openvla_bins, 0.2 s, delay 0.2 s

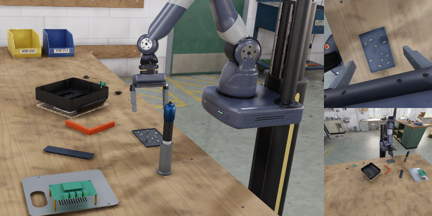R -43 -2 1631, 3 100 8, -92 6 -39, 108. Base. Camera 664, 8 -94 -33

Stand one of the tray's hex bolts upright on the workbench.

130 131 131 117 126 115 232 128 128 128
